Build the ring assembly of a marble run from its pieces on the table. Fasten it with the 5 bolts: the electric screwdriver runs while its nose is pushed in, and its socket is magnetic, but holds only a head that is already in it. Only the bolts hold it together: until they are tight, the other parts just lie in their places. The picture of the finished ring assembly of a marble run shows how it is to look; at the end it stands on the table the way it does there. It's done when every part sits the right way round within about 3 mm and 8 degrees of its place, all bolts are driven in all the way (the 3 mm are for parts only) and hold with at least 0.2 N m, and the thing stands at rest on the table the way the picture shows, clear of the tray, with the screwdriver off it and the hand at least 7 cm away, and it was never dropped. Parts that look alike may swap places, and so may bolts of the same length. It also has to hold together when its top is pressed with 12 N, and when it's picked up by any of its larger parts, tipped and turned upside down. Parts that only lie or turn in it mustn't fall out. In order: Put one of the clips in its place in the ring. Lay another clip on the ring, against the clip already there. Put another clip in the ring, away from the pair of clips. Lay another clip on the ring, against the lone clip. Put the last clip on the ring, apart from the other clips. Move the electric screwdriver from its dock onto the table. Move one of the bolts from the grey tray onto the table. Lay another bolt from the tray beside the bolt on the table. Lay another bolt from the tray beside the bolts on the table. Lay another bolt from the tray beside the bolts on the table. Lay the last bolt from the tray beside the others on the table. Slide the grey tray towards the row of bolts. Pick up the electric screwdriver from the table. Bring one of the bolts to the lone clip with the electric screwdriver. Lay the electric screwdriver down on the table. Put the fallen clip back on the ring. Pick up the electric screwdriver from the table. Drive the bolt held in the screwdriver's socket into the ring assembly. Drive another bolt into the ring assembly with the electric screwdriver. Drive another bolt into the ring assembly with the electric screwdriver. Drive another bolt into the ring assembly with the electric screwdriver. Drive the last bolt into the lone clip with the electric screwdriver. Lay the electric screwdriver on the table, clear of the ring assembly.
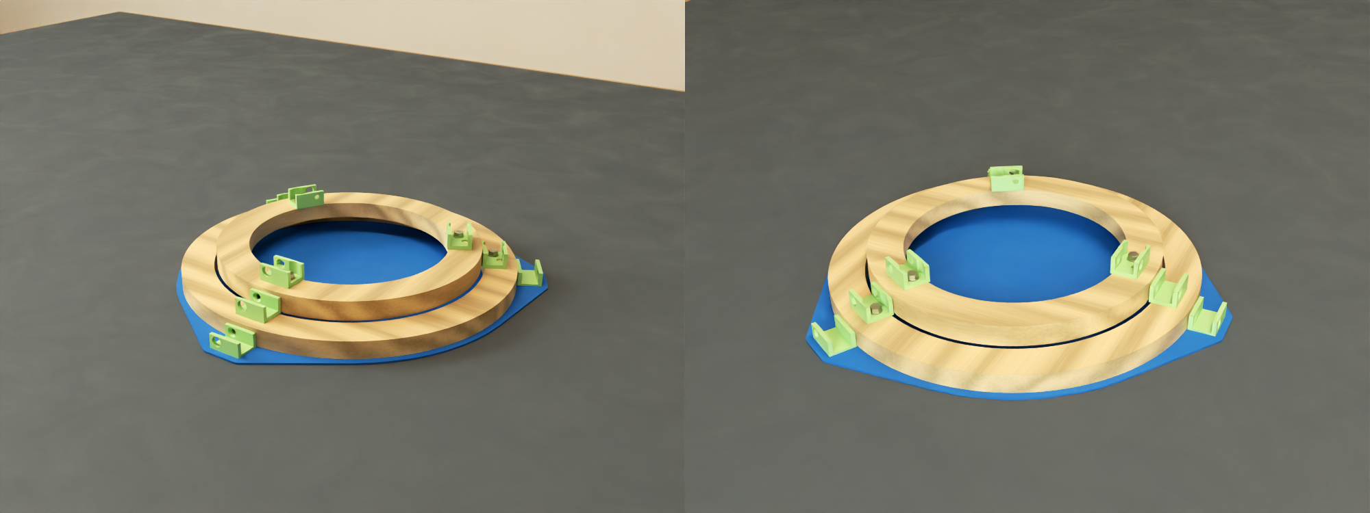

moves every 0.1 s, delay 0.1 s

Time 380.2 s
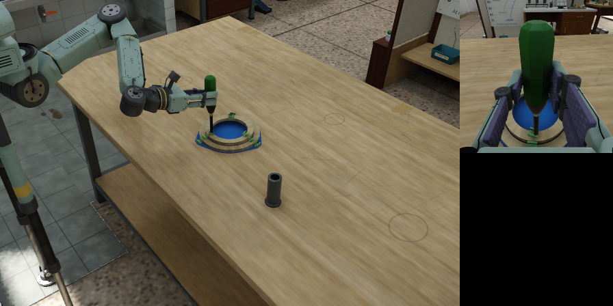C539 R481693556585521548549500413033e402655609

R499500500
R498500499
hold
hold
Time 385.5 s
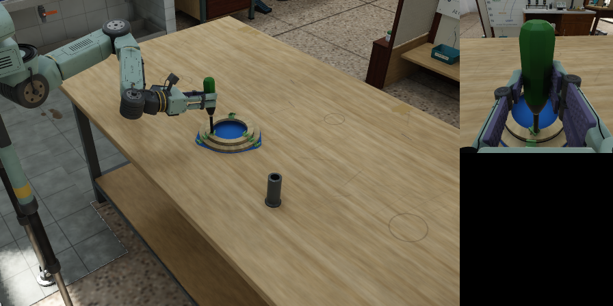C539 R480694555586520547549498413033e402669612

R501503501
R500502501
R500501501
hold
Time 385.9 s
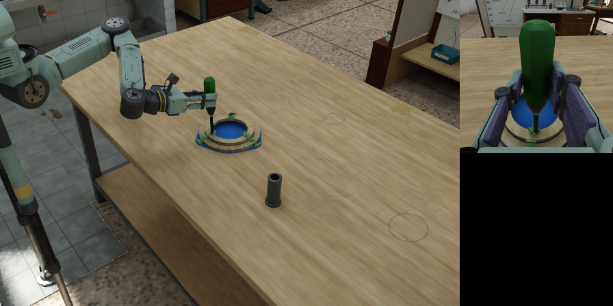C539 R480694555586520547549498413033e402667612

R501501502
hold
R500501501
hold
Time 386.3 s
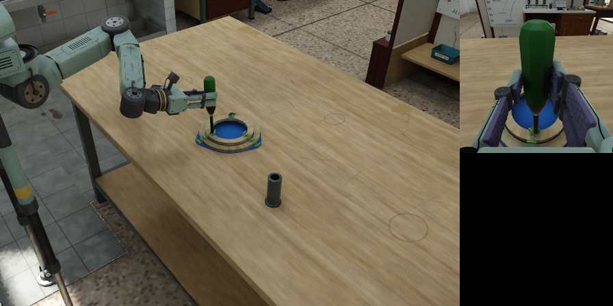C539 R480694556586520547549498413033e402667612

R500501500501500501500
R500501501
R500501501
hold
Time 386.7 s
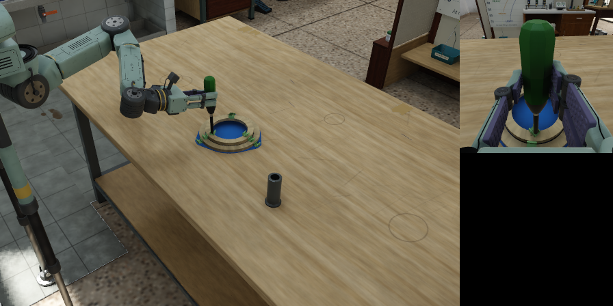C539 R480694556586520548549499413033e402667612

hold
hold
Re501507501
hold
hold
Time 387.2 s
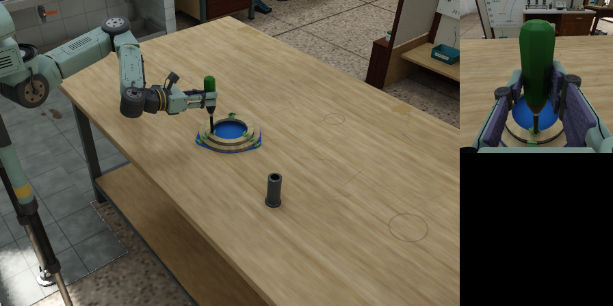C539 R480693556586520548549499413033e402668612

R500501501
R500500501
hold
hold
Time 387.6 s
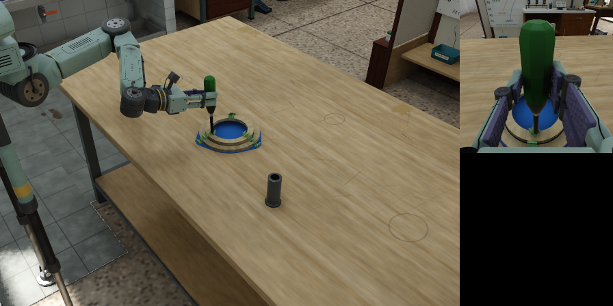C539 R480693556586520547549498413033e402668612

R499500501
R499500500
hold
R500499499
hold
R501500499
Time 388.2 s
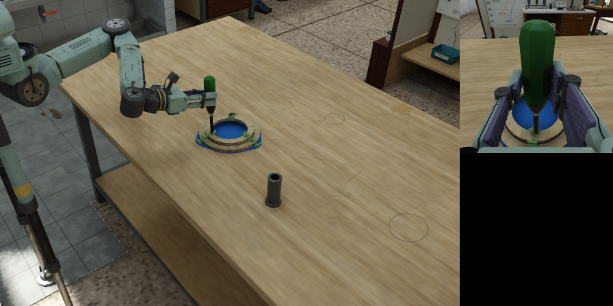C539 R480693556586520548549499413033e402668612

R501500500
hold
R501500502
R500500502
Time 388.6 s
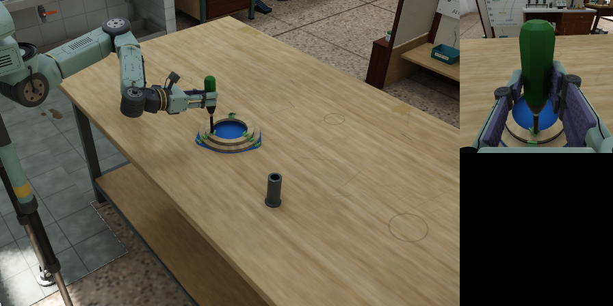C539 R481693556586521548549499413033e402668612

R499500502
hold
R499499499
hold
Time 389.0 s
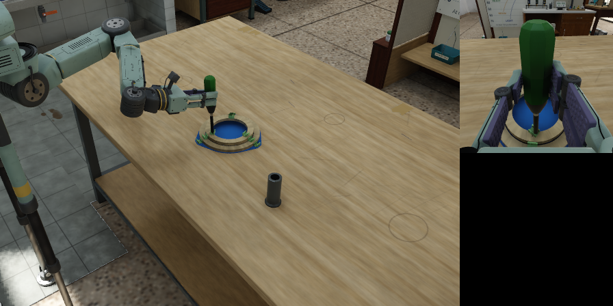C539 R480693556586520548549499413033e402668612

hold
hold
hold
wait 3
R500501500
